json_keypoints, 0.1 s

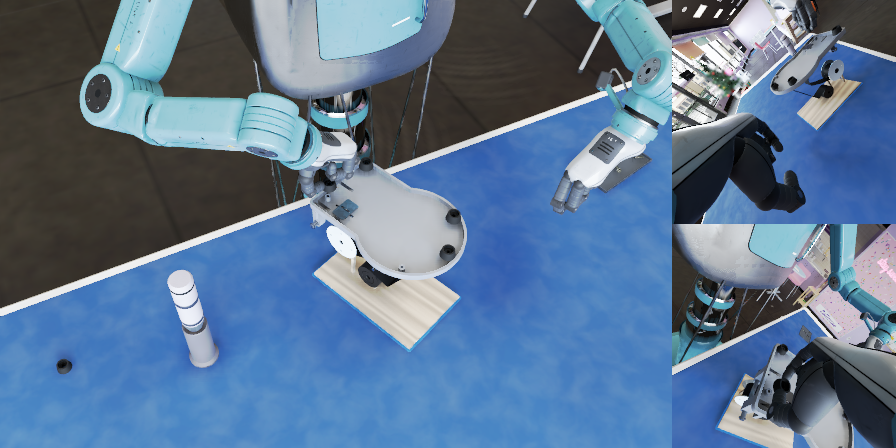R 341 -183 215, 0 0 -100, -17 99 0, 9, tips 17 30 107, 18 62 108, 6 45 62. L 518 156 191, 0 0 -100, -26 97 0, 21, tips 17 -22 106, 17 -72 108, 6 -43 74. Base. Camera 963 -477 980, -56 28 -78, 44 90 0
{"right": {"points": [340.9, -182.8, 335.3, 343.4, -197.1, 215.3, 338.5, -168.7, 215.3], "thumb": [17.2, 29.6, 107.1], "index": [17.8, 62.0, 108.3], "middle": [6.3, 44.9, 62.5]}, "left": {"points": [518.1, 155.5, 311.2, 513.1, 175.4, 191.2, 523.5, 136.0, 191.2], "thumb": [17.1, -21.9, 106.4], "index": [16.8, -71.8, 108.1], "middle": [6.4, -43.5, 74.0]}, "base": [0.0, 0.0, 0.000]}

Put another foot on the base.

{"right": {"points": [340.9, -182.8, 333.3, 342.6, -192.7, 213.3, 339.3, -173.0, 213.3], "thumb": [17.0, 34.4, 104.2], "index": [18.9, 54.9, 104.5], "middle": [6.3, 44.9, 62.4]}, "left": {"points": [518.1, 155.5, 311.2, 513.1, 175.2, 191.2, 523.5, 136.1, 191.2], "thumb": [17.0, -22.0, 106.5], "index": [16.8, -71.9, 108.0], "middle": [6.4, -43.5, 74.1]}}
